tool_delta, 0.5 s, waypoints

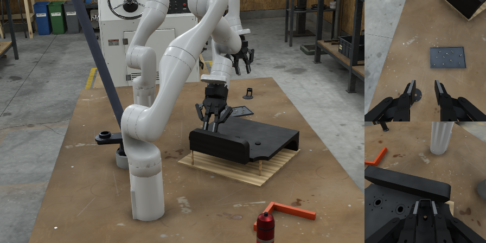R 67 678 1574, -23 77 -60, -93 0 36, 22. L 239 655 2143, 18 91 -37, -96 7 -29, 39. Camera 814, -2 38 92, 100 4 0

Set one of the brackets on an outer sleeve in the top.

R497500503500500500478 L467477503498473534500
